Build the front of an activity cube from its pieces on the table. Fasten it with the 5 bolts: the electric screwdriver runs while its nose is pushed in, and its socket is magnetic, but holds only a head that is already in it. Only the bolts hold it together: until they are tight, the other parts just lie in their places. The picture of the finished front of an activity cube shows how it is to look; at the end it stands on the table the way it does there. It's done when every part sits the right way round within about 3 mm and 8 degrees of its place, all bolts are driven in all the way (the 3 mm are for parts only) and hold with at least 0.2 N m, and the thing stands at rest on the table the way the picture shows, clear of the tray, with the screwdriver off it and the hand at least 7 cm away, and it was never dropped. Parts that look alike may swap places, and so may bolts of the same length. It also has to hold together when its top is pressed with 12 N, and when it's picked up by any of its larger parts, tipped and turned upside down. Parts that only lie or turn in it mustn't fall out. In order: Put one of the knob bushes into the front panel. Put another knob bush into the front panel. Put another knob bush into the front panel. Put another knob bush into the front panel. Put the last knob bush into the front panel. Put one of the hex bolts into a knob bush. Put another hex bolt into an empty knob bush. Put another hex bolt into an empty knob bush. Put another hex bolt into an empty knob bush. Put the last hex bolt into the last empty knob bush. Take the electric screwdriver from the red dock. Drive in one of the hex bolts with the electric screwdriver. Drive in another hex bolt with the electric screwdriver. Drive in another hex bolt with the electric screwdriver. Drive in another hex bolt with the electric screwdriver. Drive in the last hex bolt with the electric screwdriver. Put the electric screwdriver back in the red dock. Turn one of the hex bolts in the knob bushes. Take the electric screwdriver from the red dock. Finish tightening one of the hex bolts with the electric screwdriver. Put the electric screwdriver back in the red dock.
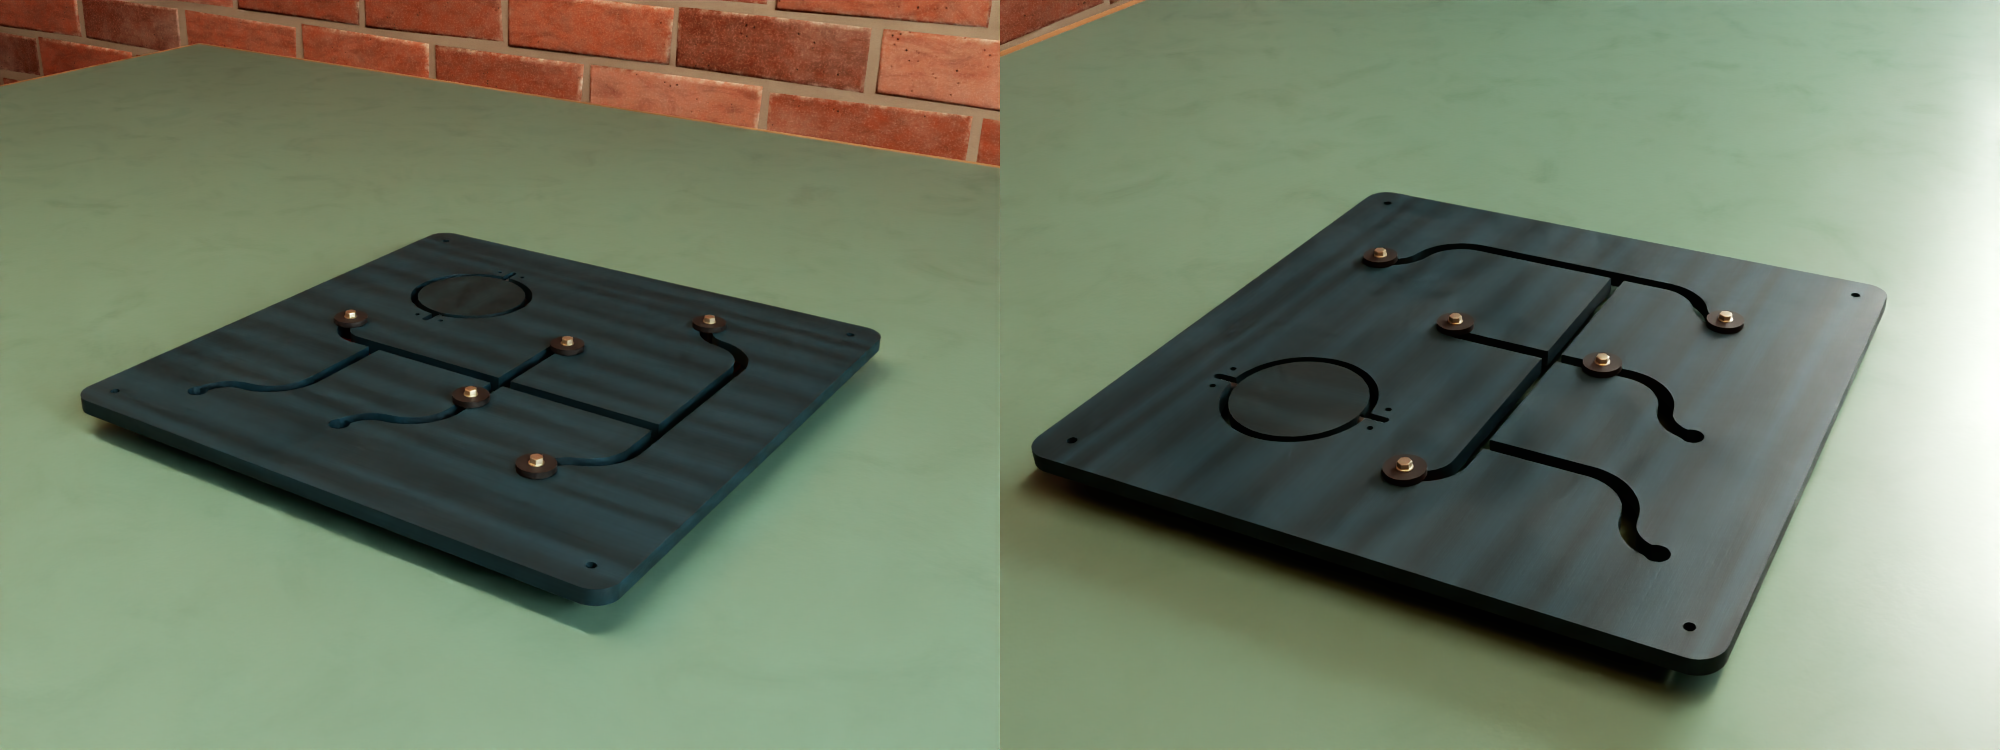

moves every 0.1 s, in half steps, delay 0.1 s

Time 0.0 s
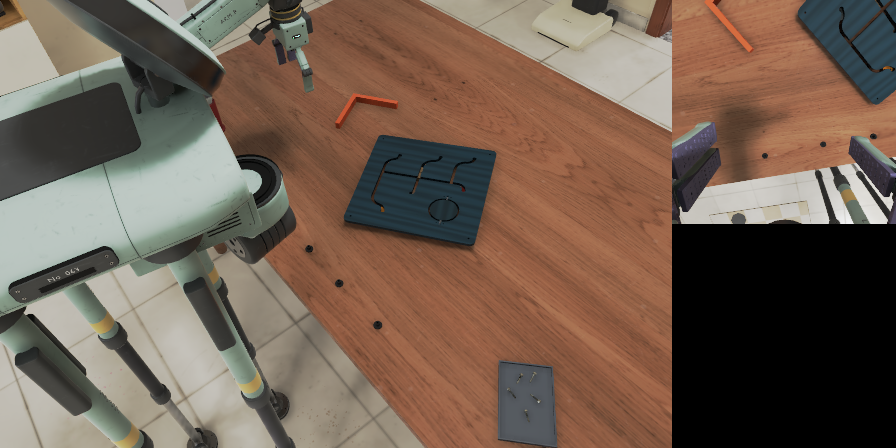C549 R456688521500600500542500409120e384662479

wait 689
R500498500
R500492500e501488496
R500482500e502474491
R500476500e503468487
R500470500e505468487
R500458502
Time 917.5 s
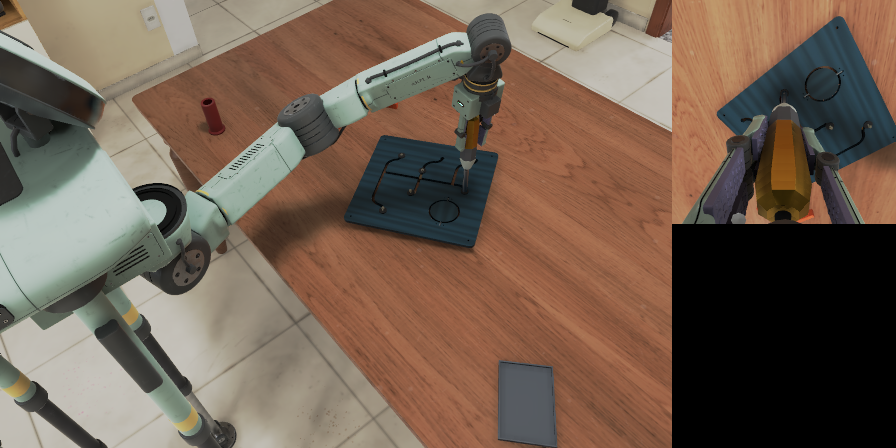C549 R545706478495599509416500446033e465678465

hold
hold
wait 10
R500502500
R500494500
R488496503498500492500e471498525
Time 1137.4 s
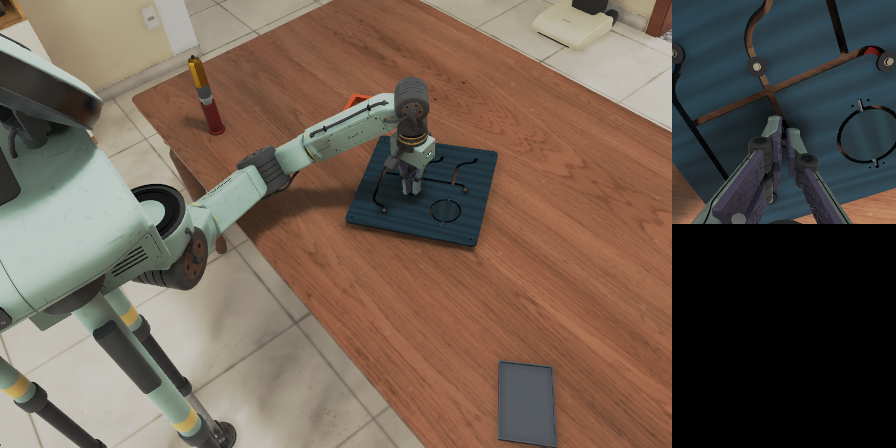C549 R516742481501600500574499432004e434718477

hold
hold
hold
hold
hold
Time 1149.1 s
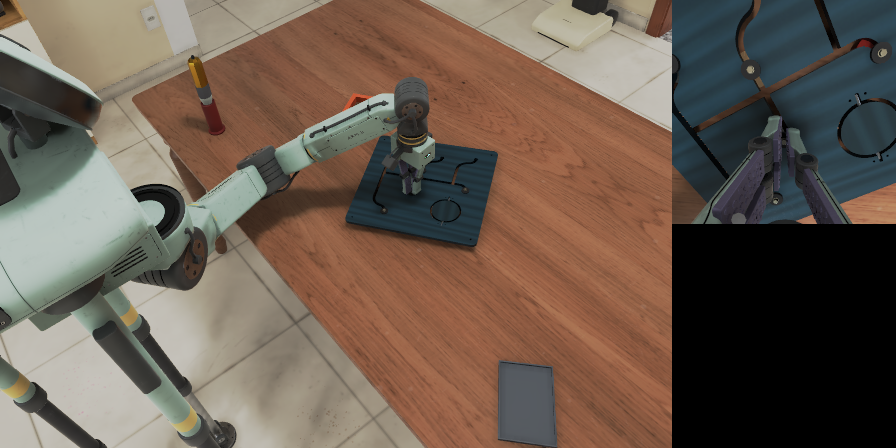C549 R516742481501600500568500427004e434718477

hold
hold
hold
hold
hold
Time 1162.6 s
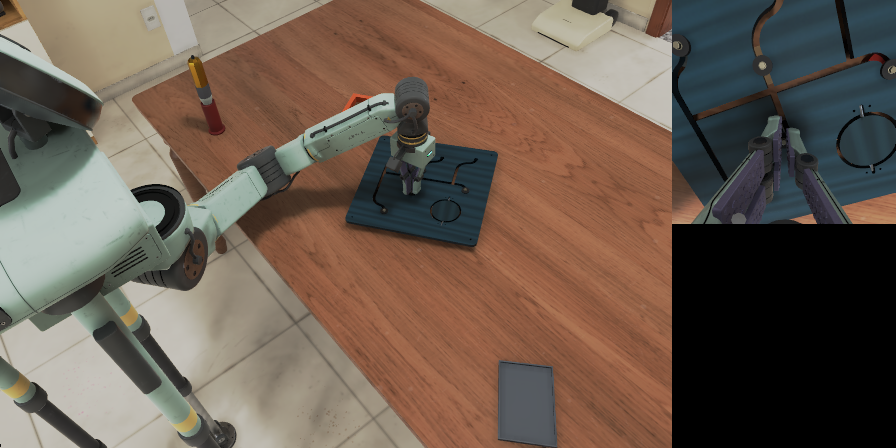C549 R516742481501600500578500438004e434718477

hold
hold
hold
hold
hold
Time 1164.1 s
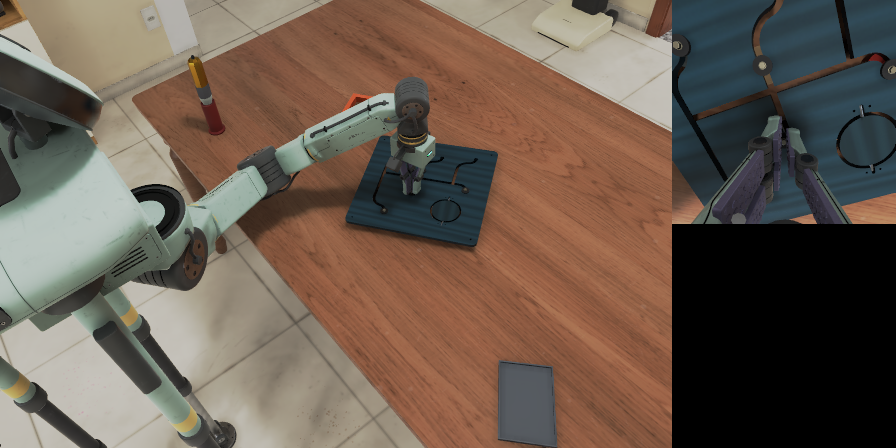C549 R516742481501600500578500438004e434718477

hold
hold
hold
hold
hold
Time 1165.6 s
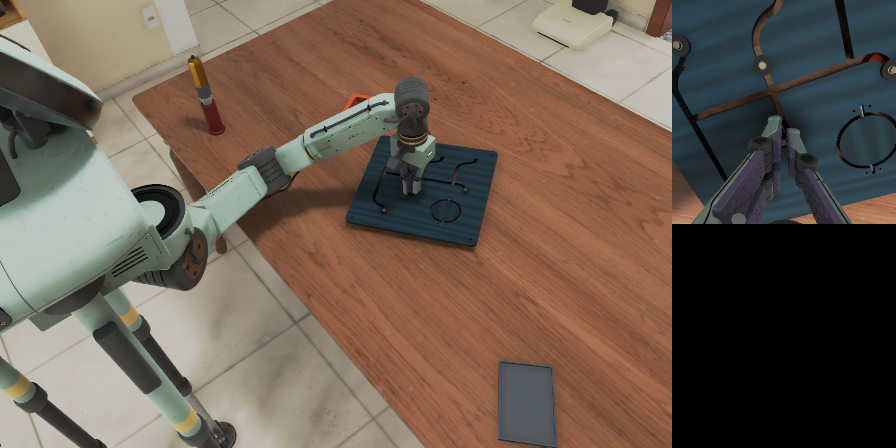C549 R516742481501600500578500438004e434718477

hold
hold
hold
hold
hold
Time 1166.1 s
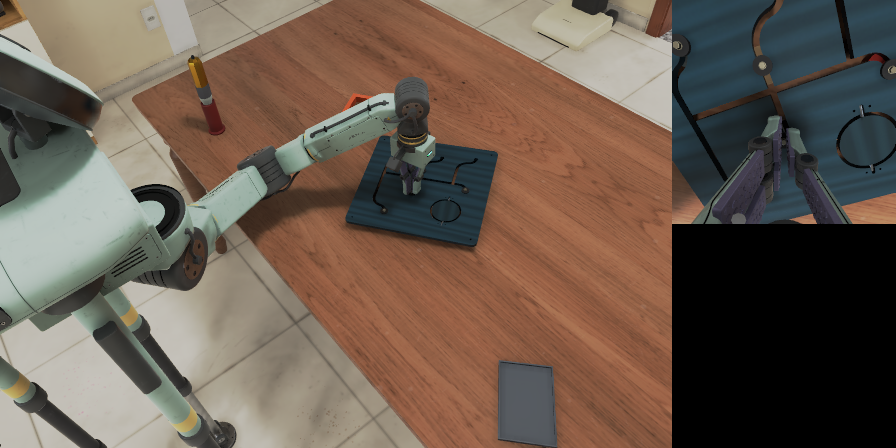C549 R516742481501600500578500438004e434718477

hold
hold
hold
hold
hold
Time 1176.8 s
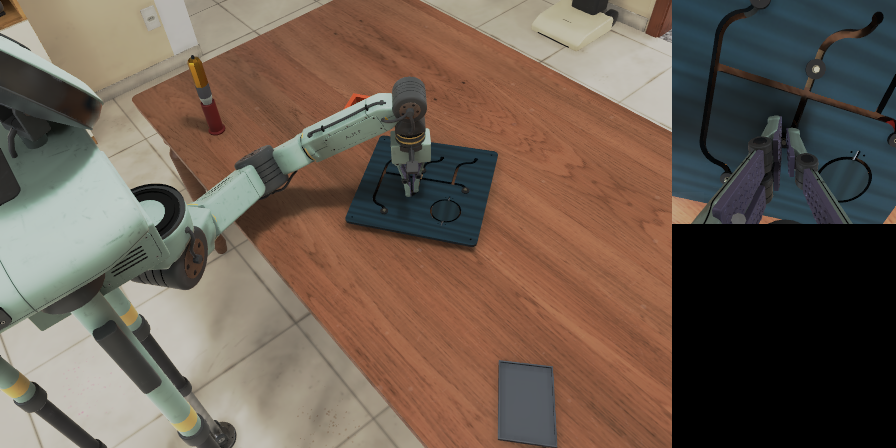C549 R515742481501600500600499496004e433718478

hold
hold
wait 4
R502540498
R502532498500492502500
R502524498498484502500
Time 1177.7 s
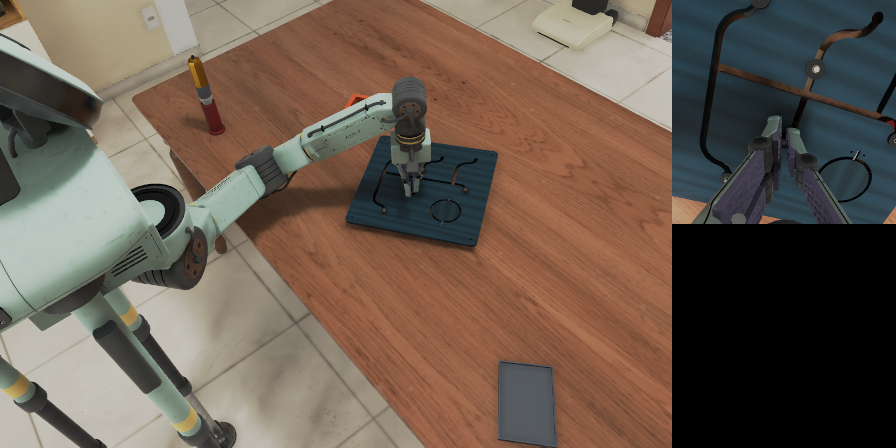C549 R515742481501600500600499497004e433718478

R502518498498482502500
R502516498500482502500
R502514498500480500500
R502512498498480500500
R502512498498480500500
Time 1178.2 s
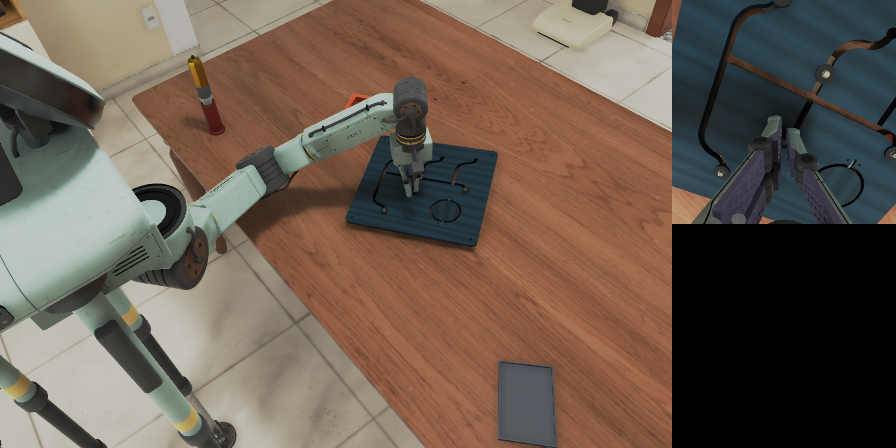C549 R515742481500600501599500512004e433718478

R502512498500482500500
R502512498500482500500
R502512498500480500500
R502510498500480500500
R502512498500482500500
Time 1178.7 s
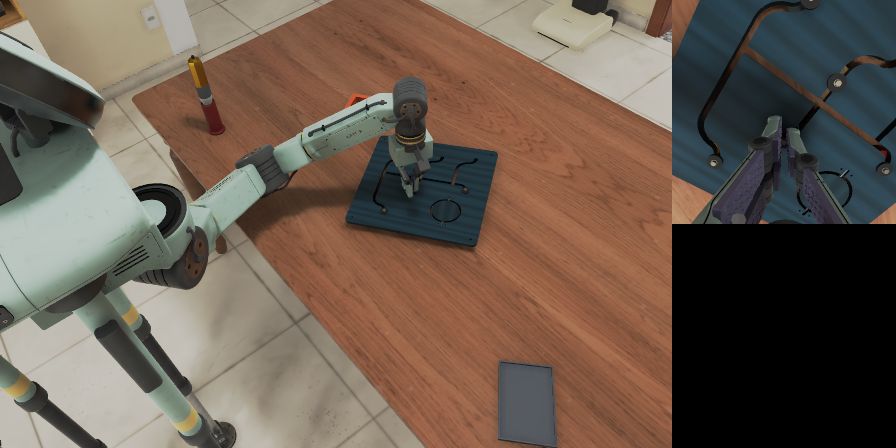C549 R515742481500600500596500529004e433717478

R502512498500482500500
R502512498500480498500
R502510498500480498500
R502510498498482500500
R502512498498482500500
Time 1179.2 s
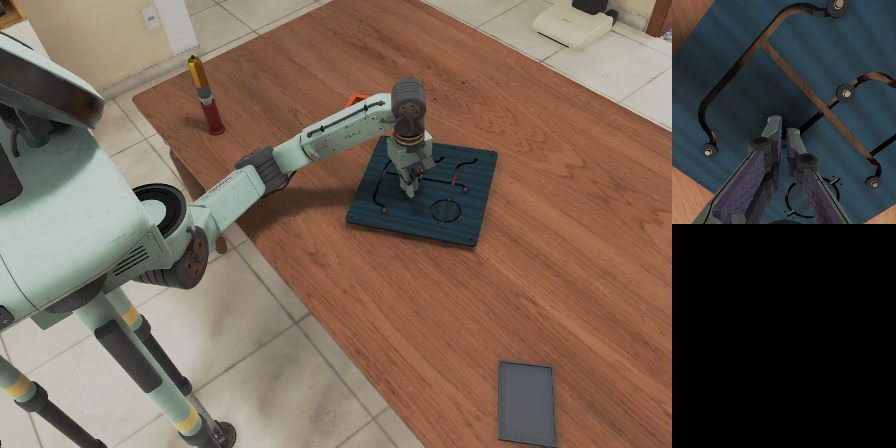C549 R515742481500600501589499545004e432718478

R502512498500480500500
R502510498500480500500
R502510498500482500500
R502510498500482500500
R502512498500480500500
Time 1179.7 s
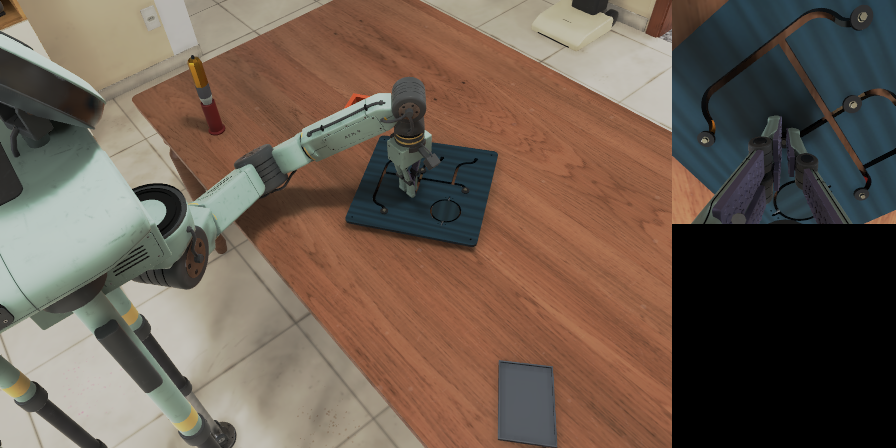C549 R514742481500600500580500560004e432718478

R502512498500480500500
R502510498500482500500
R502510498500482500500
R502512498498480500500
R502510498498480500500
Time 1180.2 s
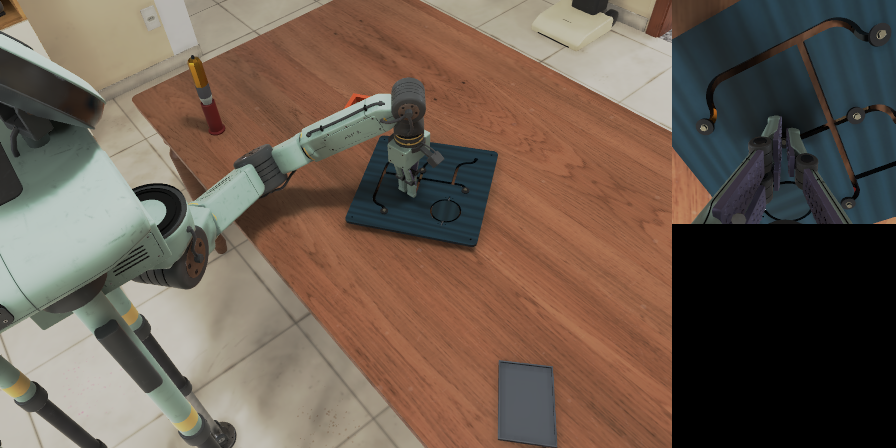C549 R514742481500600501569500573004e432718478

R502510498500480500500
R502512498500482500500
R502510498500484500500
R502510498500488500500
hold
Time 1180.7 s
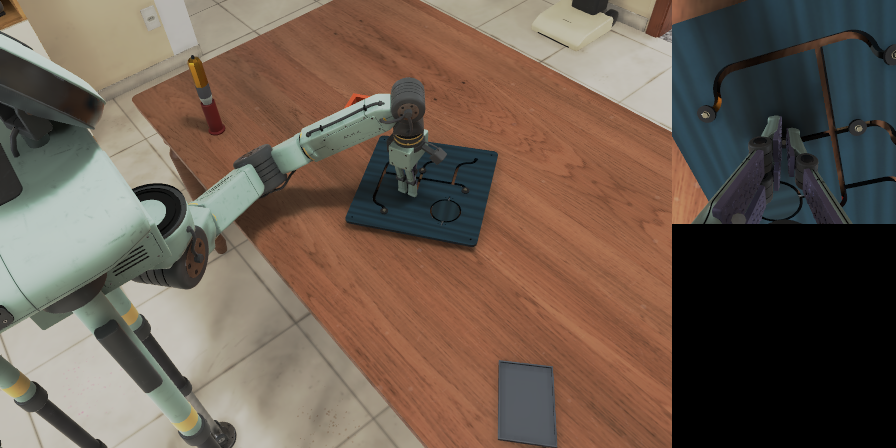C549 R514742481500600500555500583004e432718478

hold
hold
hold
hold
Re495494505
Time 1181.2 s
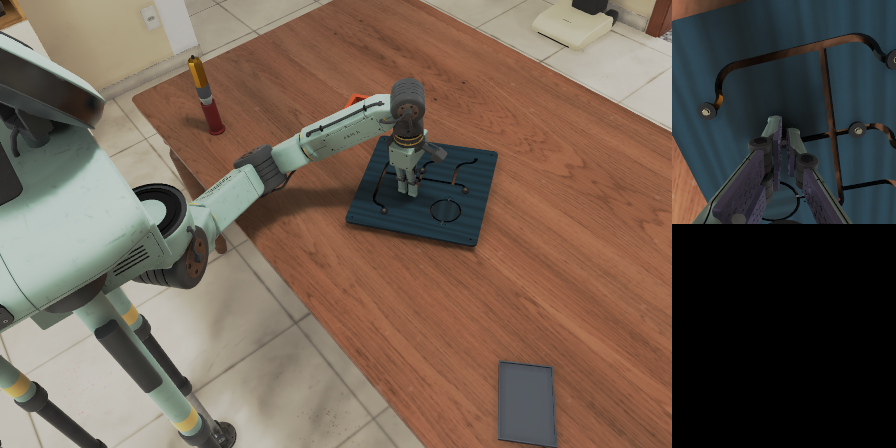C549 R514742481500600501553499585004e432718478

hold
hold
hold
hold
hold
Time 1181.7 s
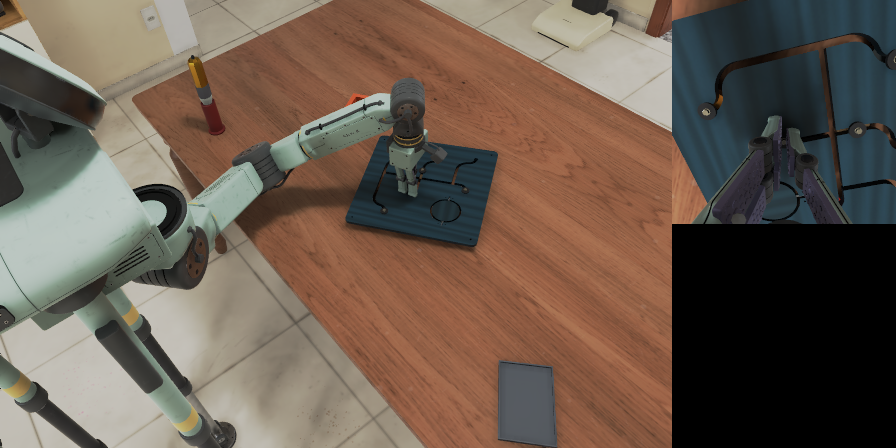C549 R514742481500600501553500585004e431716479

hold
hold
hold
hold
hold
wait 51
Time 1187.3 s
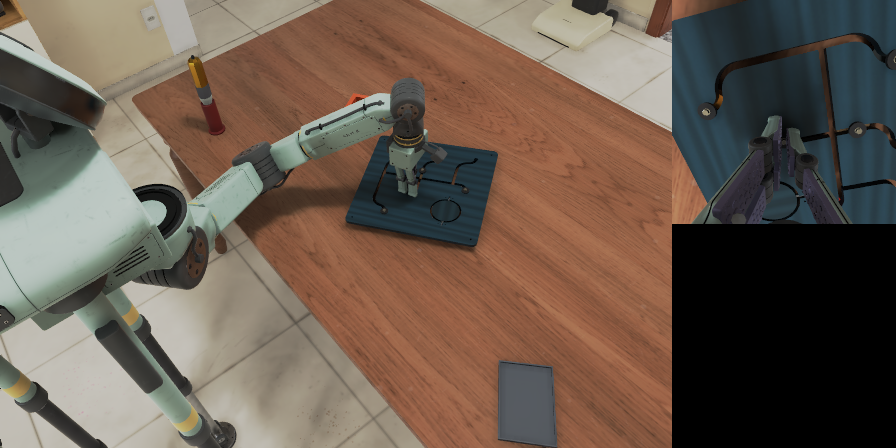C549 R514742481500600501553499585004e431716479

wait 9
R504506499500500500514e497490503
R504506499500500500508e494484508
hold
Re495492505
R500504500
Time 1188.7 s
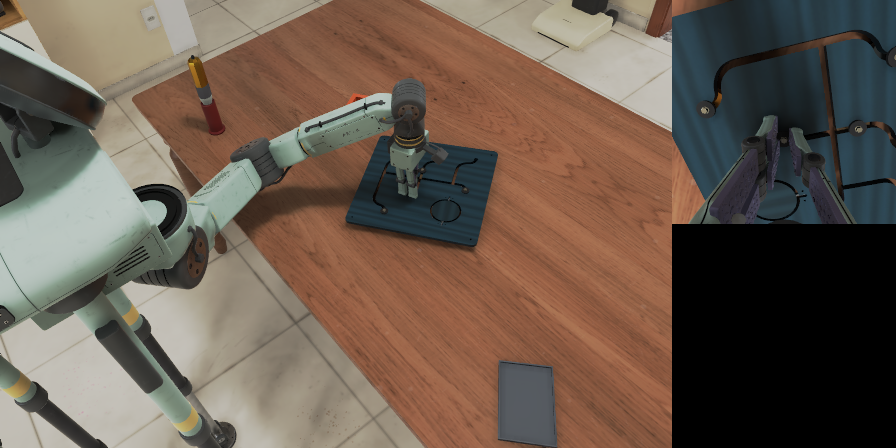C549 R514742480500600501553499585013e430714480

hold
hold
hold
hold
hold
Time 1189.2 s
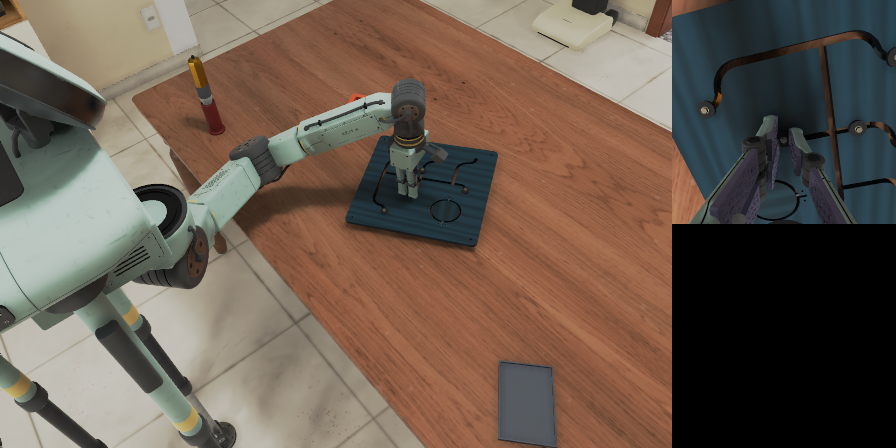C549 R514742480500600501553499585013e430713481

hold
hold
R500504500498502500514
R500498500498504500500e498490502
R500494500500506500500e495480507
R500492502500512500500e492470512
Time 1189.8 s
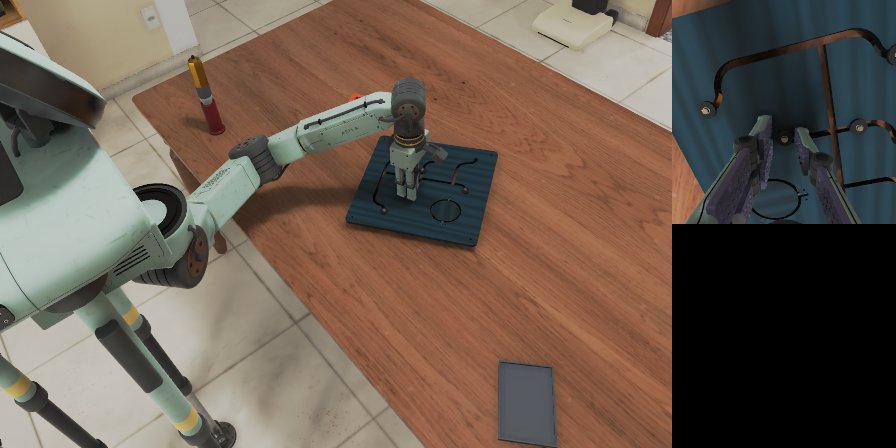C549 R514742480500600500555500584029e430712481

R500494502500518500500e491464512
R500498502500520500500e491462512
R500500500500520500500e490460510
R500500500500520500500e490462510
R500498502500520500500e490462510
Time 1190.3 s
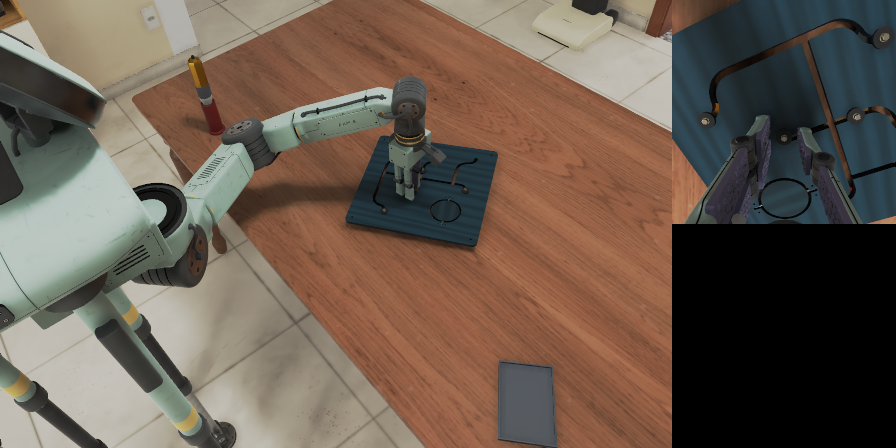C549 R515741480500600500568500574028e427703484

R500502502500520500500e492466508
R500500502500520500500
R500498500500522500500
R500500500498520500500
R502500502498520500500
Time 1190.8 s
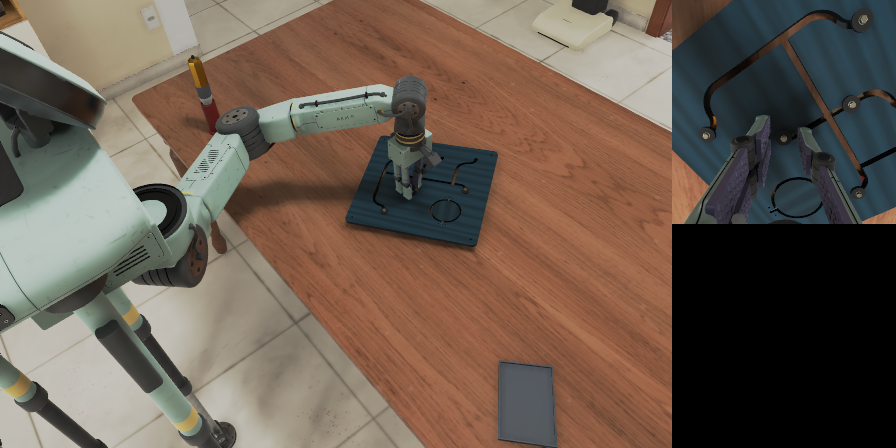C549 R515741481500600500581500559028e426697485

R502500502500520500500
R500500500500520500500e498492500
R500500500500520500500
R500500502500520500500
R502502502500520500500
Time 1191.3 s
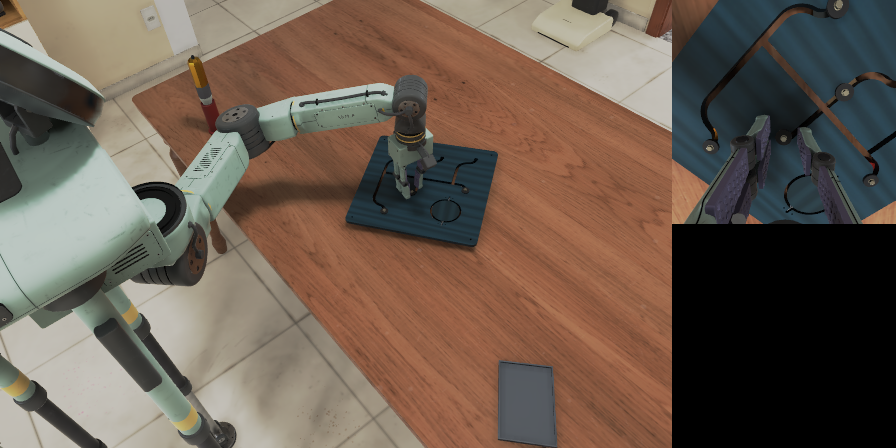C549 R515741481500600500591500542028e426695485

R502500500500520500500
R500498500500520500500
R500500500500520500500
R502500502500520500500
R502500502500520500500
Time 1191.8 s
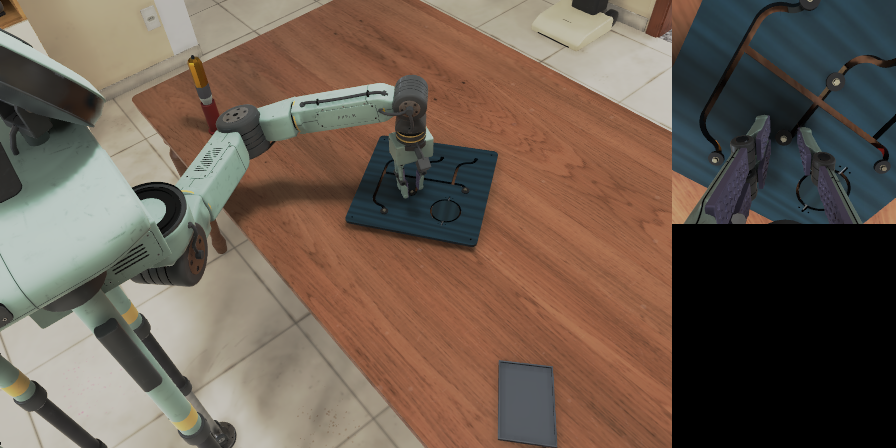C549 R515741481499600500597501526028e426695485

R502500500500520500500
R500500500500520500500
R502500500500520500500
R502500500500520500500e500492502
R502500500500520500500
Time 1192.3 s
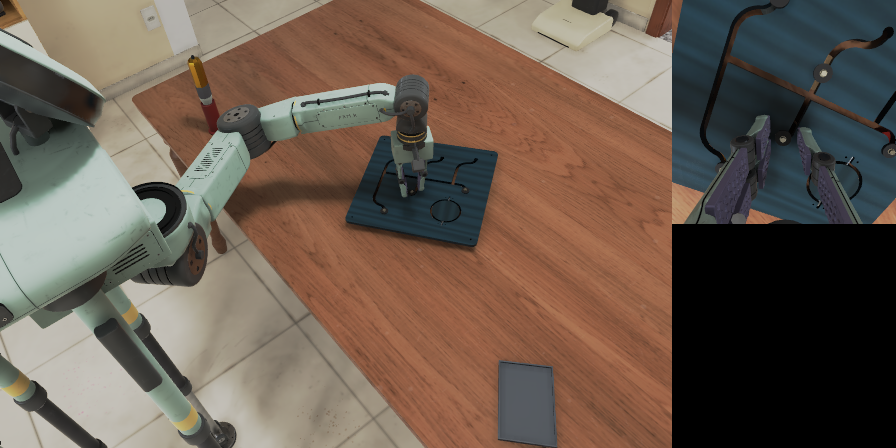C549 R516741481499600500600501507028e427695485

R500500500500518500500
R500500500500516500500
R500500500500510500500
hold
R500500500
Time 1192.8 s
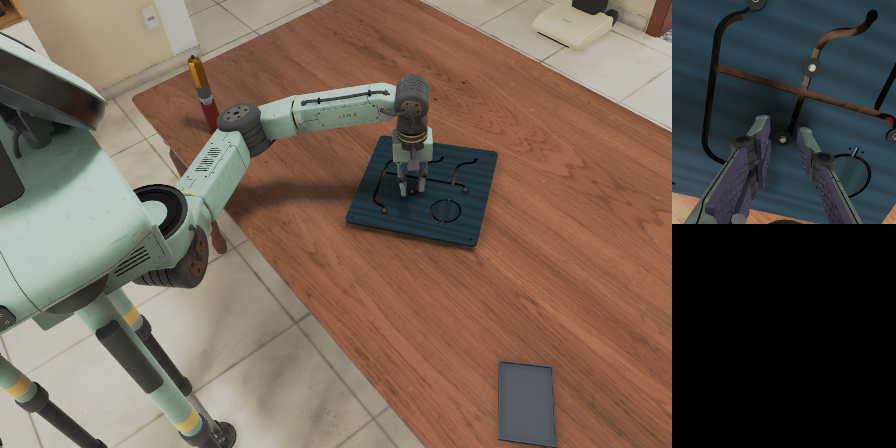C549 R516741481499600500600501494028e427694485

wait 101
R500500500500504500500
R500500500500506500500
R500500500500508500500
R500500500500510500500
R500500500500510500500
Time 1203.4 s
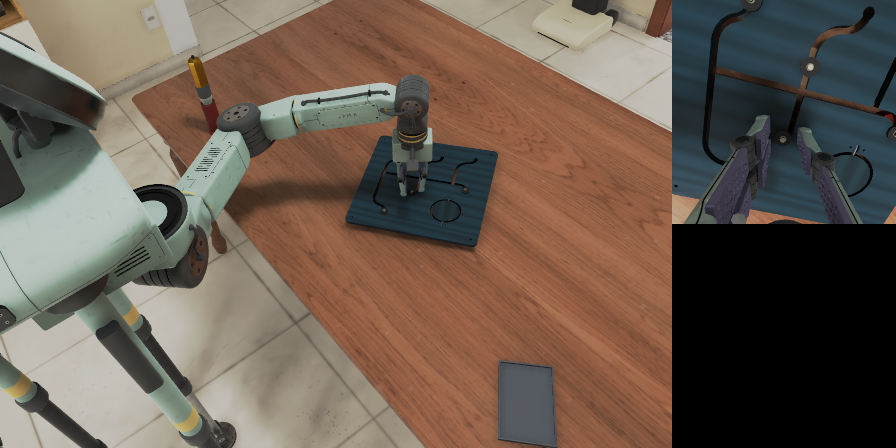C549 R516741481499600500599501489028e427694485

R500500500500510500500
R500500500500510500500
R500500500500508500500
R500500500500508500500
R500500500500510500500
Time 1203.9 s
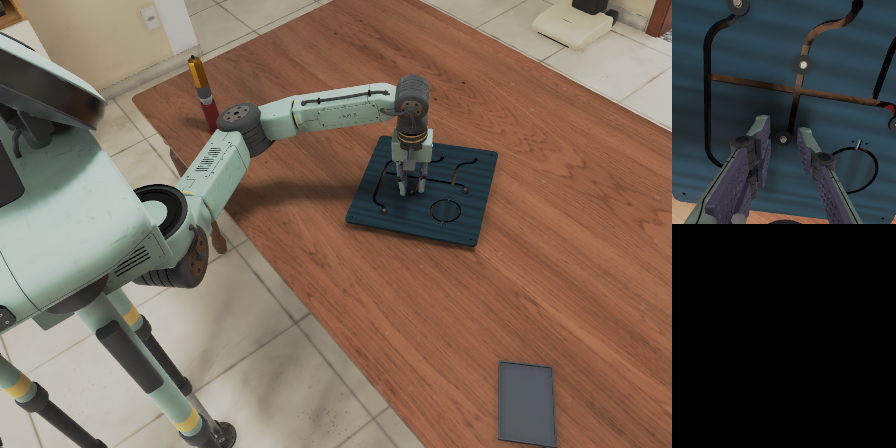C549 R516741481499600500598501481028e427694485

R502500500500510500500
R502502500500508500500
R500502500500508500500
R498500500500510500500
R500500500500510500500
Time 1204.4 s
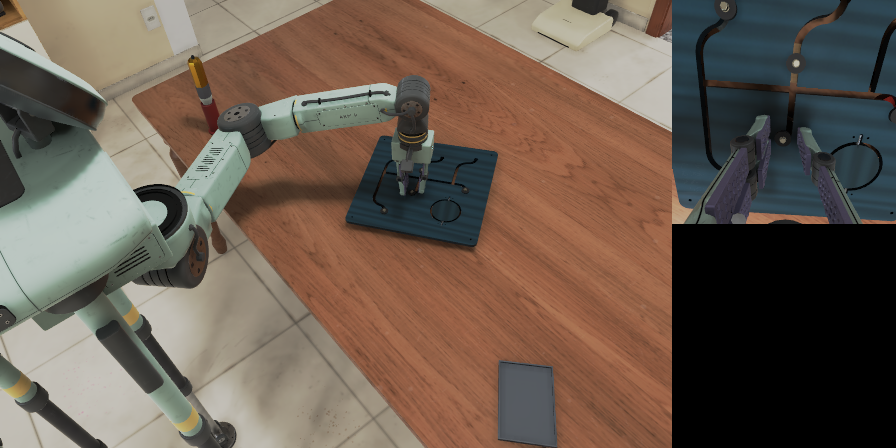C549 R516741481499600500596501472028e427695485

R500500500500510500500
R500500500500508500500
R500500500500508498500
R500500500500510498500
R500500500500510500500
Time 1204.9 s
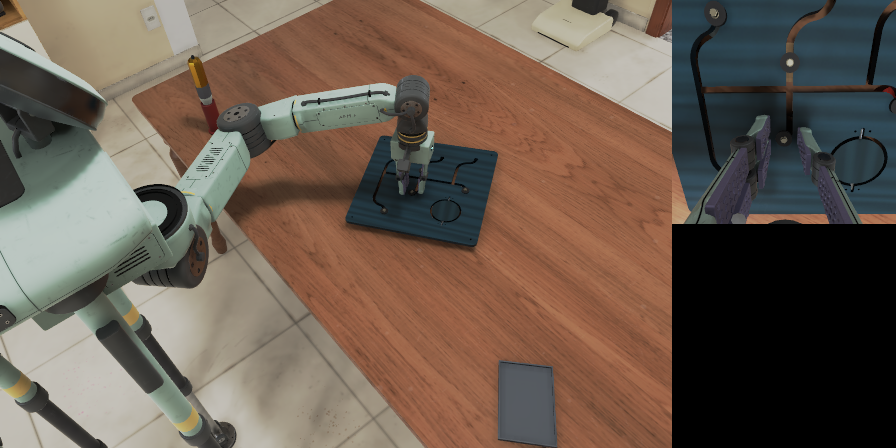C549 R516741481500600500594500465028e427695485

R500504500500508500500
R500510500500506500500
R500510500
R502504500500502500472
hold
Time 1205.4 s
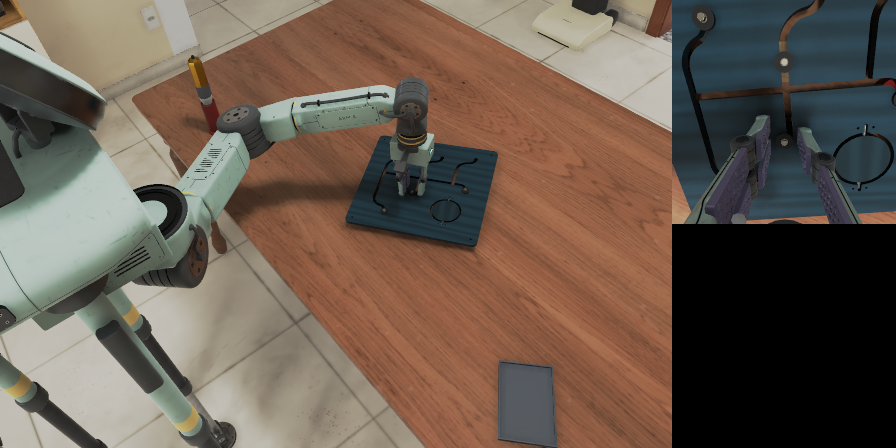C549 R516742481500600500591500459028e427696485

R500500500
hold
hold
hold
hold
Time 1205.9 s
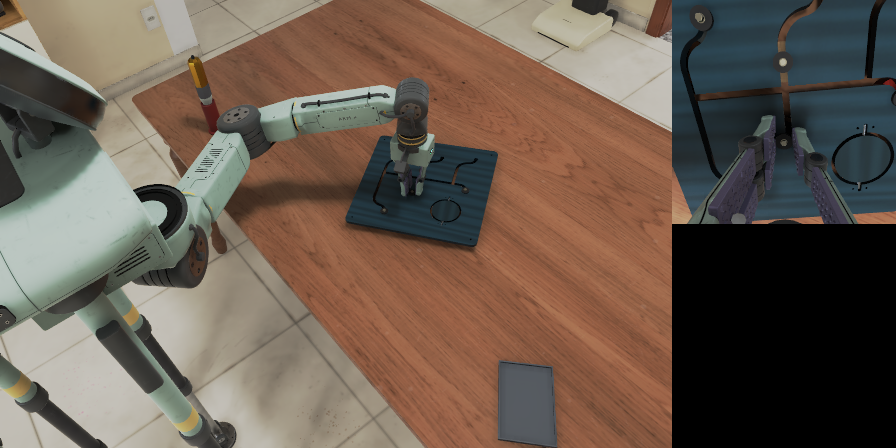C549 R516742481500600500591500458017e427696485

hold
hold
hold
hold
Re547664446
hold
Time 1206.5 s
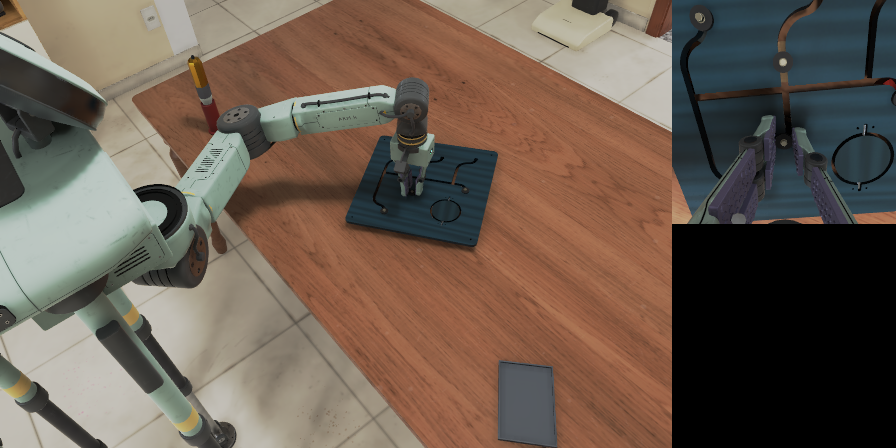C549 R517741481501600501590499457017e429703483

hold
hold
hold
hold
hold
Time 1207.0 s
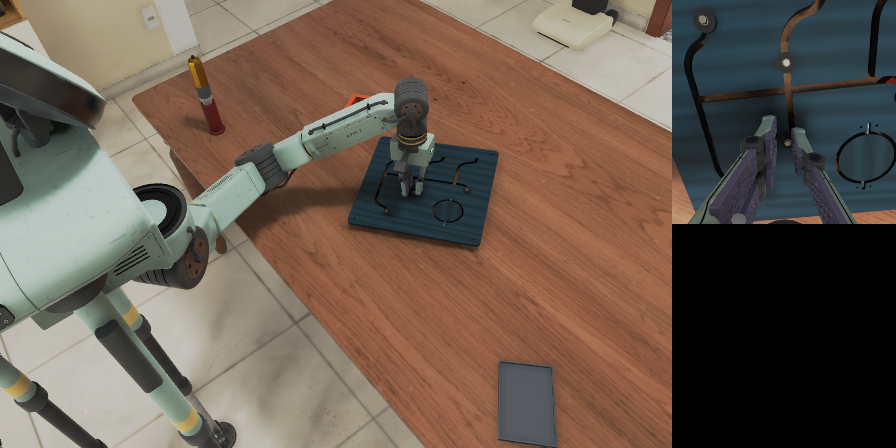C549 R516742481501600500591499458011e433716479

hold
hold
hold
hold
hold
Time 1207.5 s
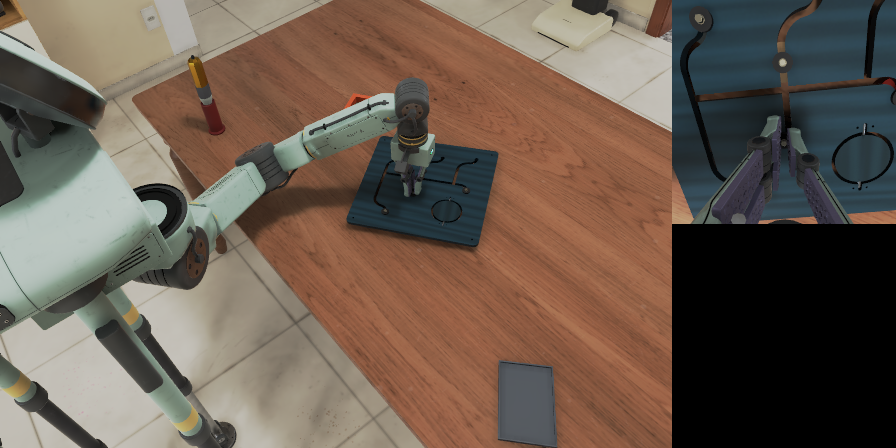C549 R516742481501600500591499458006e433716479

hold
hold
hold
hold
hold
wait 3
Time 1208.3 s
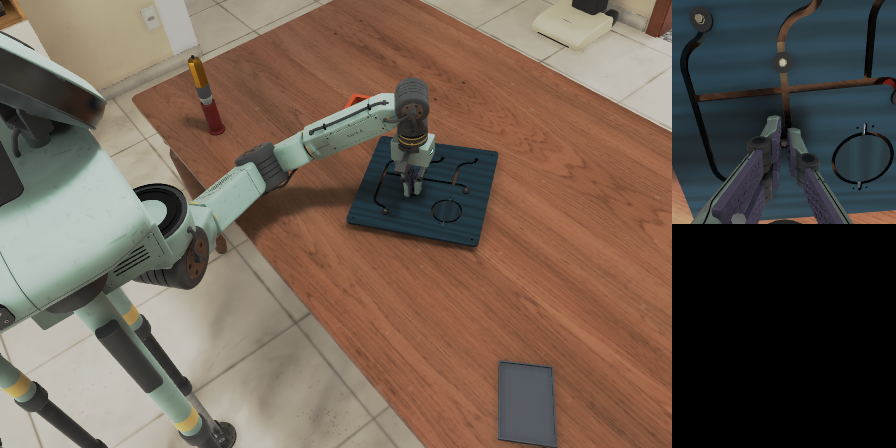C549 R516742481501600500591499458006e433716479

hold
hold
hold
hold
hold
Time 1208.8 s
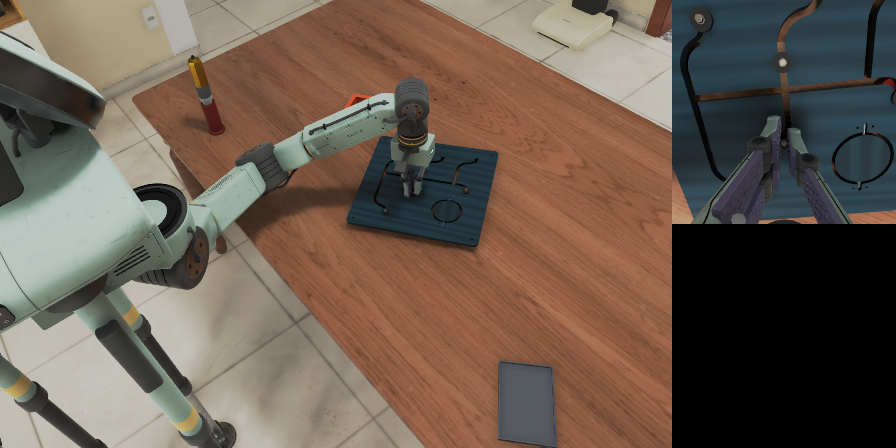C549 R516742481501600500591499458006e433716479

hold
hold
hold
hold
hold
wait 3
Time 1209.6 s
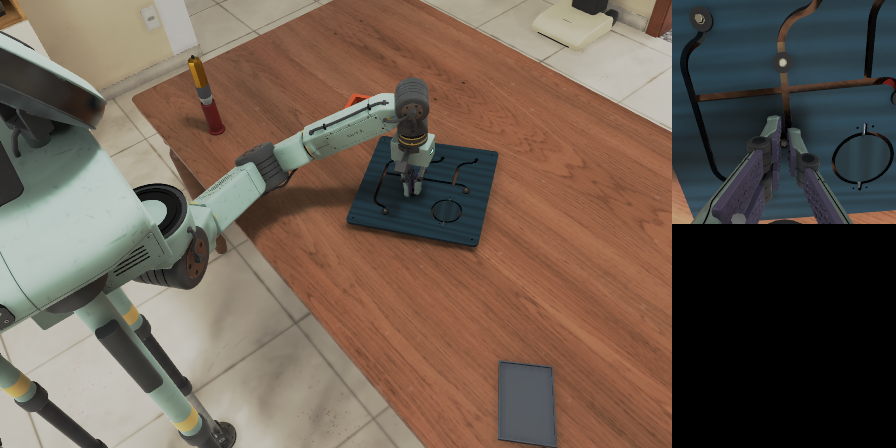C549 R516742481501600500591499458006e433716479

hold
hold
hold
hold
hold
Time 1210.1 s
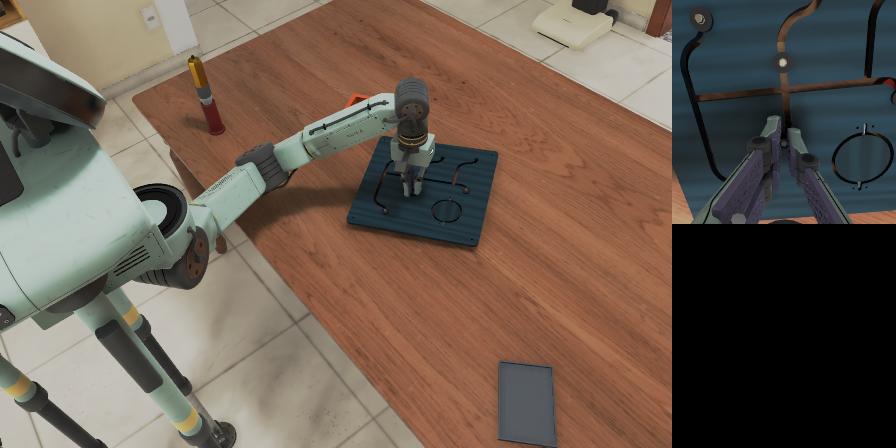C549 R516742481501600500591499458006e433716479

hold
hold
hold
hold
hold
hold
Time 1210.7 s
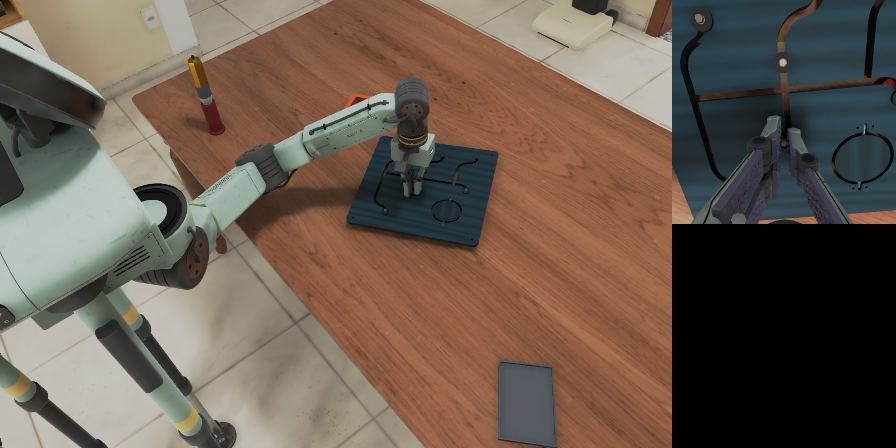C549 R516742481501600500591499458006e433716479

hold
hold
hold
hold
R497502503500496502500
R497502503500492502500
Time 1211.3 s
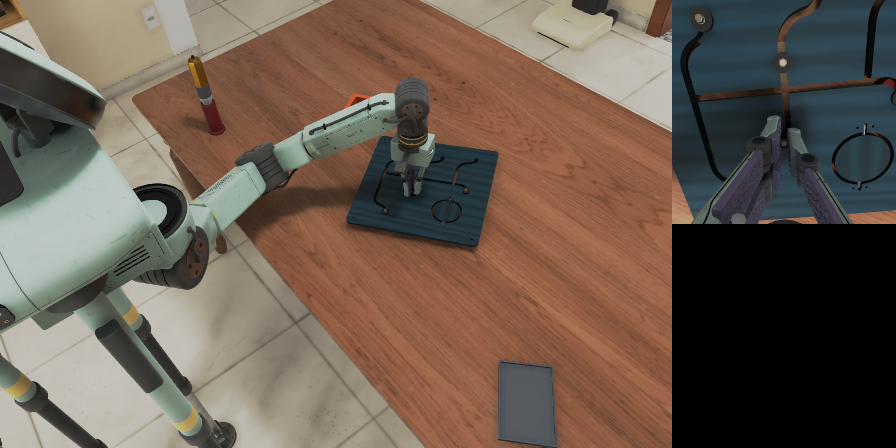C549 R516742481501600500591499459006e433716479

R497500503500490502500
R497500503500488500500
R497502503500486500500
R497502503500486500500
R497502503500486502500
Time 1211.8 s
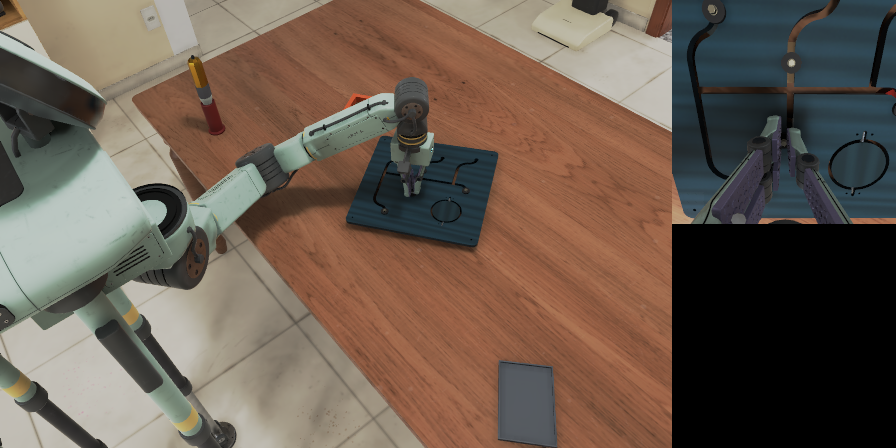C549 R516742481500600500595499468006e433717478

R498500500500484502500
R498502500
R498502502502496500500
hold
hold
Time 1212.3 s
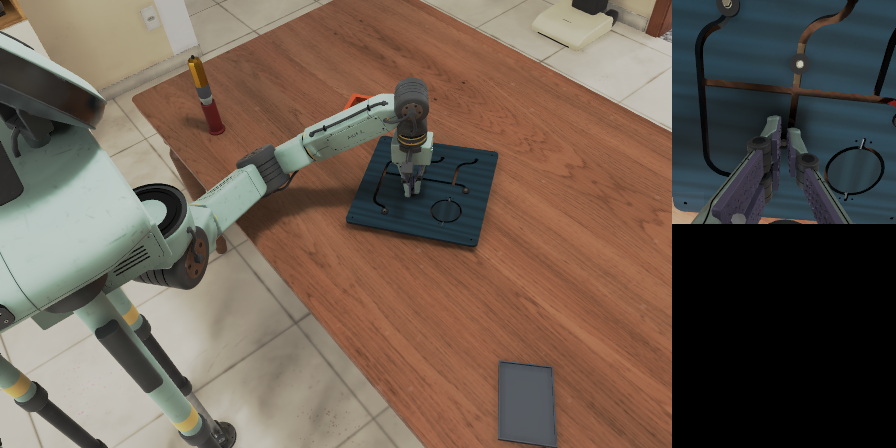C549 R516742481500600500597500477006e433717478

hold
hold
Re495490505
hold
hold
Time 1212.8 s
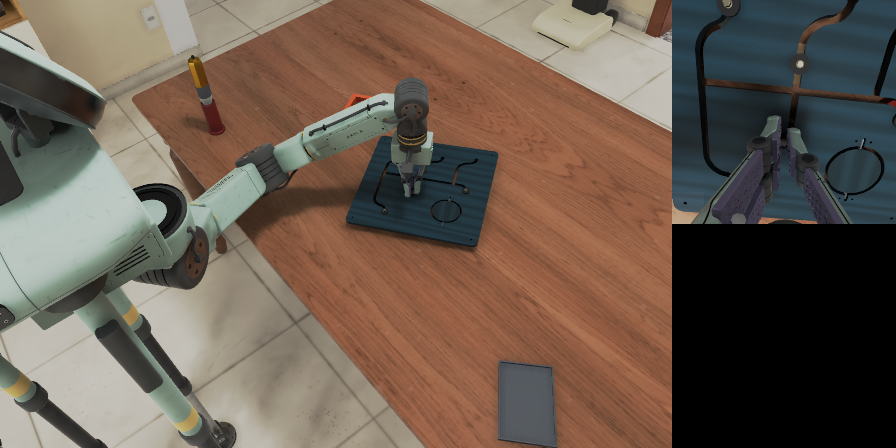C549 R516742481500600500597500477006e433717478

hold
hold
hold
hold
hold
hold
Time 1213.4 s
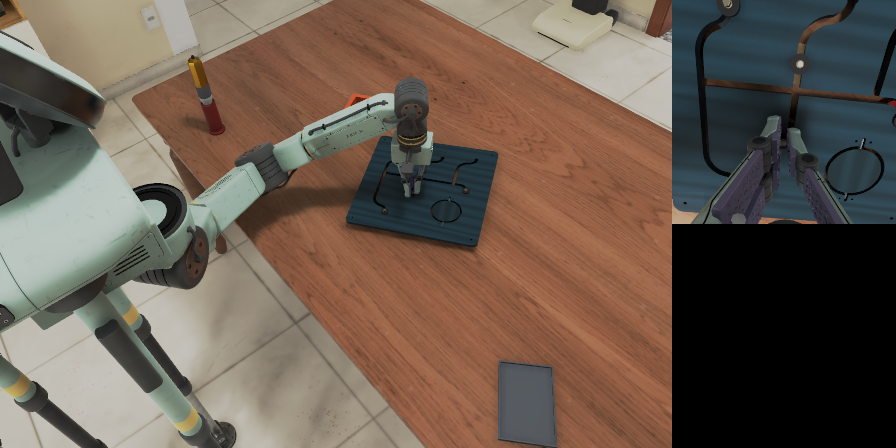C549 R516742481500600500597500477006e432716479

hold
hold
hold
hold
hold
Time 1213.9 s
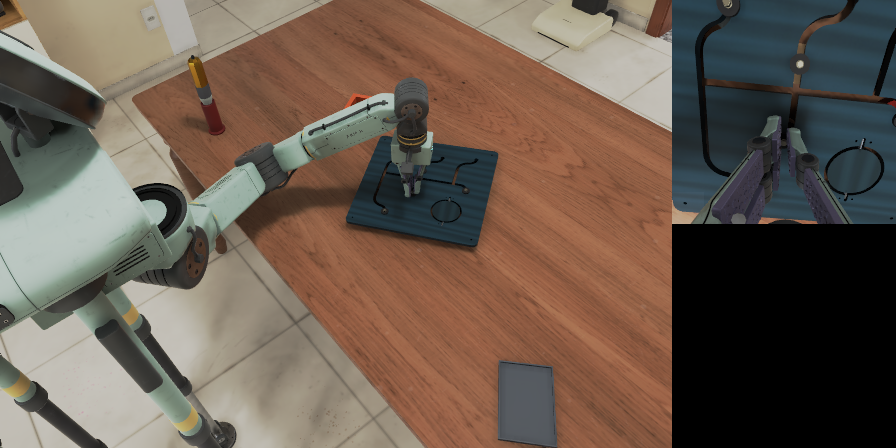C549 R516742481501600500597500477005e432716478

hold
hold
hold
hold
hold
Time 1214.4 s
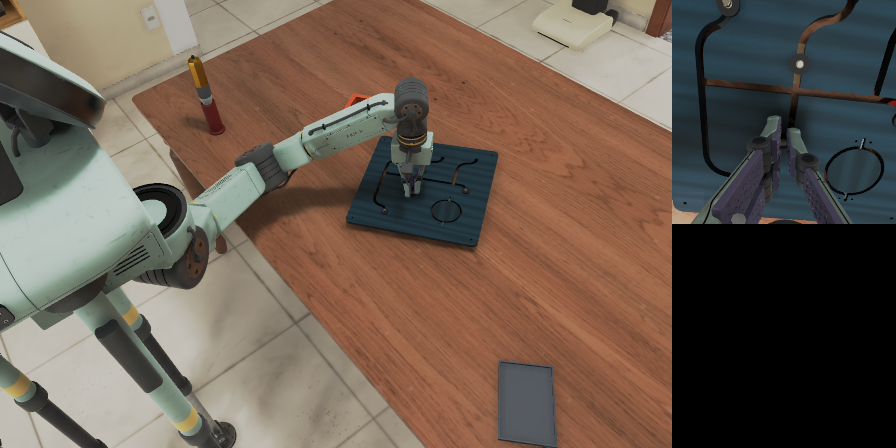C549 R516742481501600500597500477005e432716479

hold
hold
hold
hold
hold
hold
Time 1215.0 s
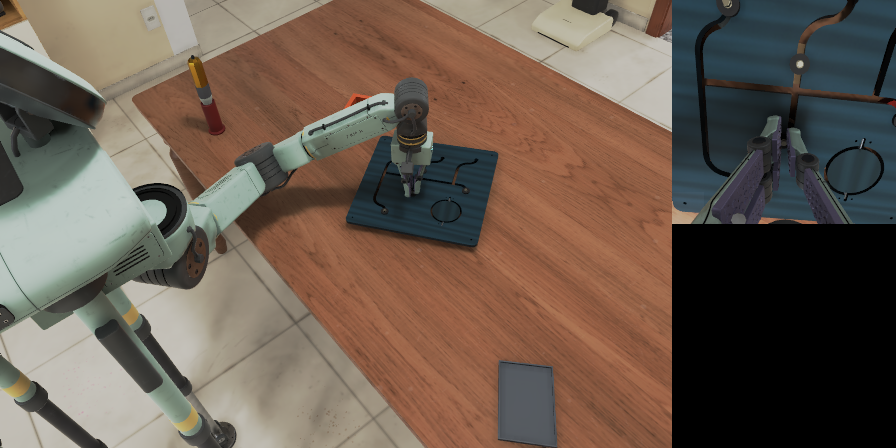C549 R516742481501600500597499477005e432716479

hold
hold
hold
hold
hold
hold
